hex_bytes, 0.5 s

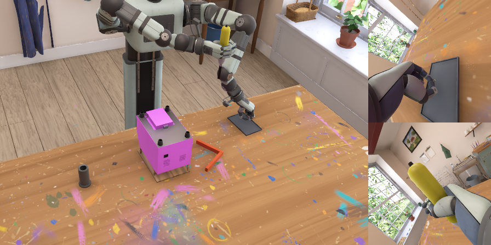R 239 736 1383, 93 -3 35, 35 0 -94, 0, tips 11 48 97, 17 37 103, 4 32 100, -10 37 100. L 372 1191 1513, 5 100 -2, -97 5 23, 0, tips 15 -34 90, 16 -44 91, 5 -38 53, -8 -36 47. Base. Camera 1218, 4 63 78, 100 -7 0

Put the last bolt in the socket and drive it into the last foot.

7FE802804800800800FEB80080080080080080080080080080080080081F80465F7FB80386EFFF800800800800800800800800800800800800800800800
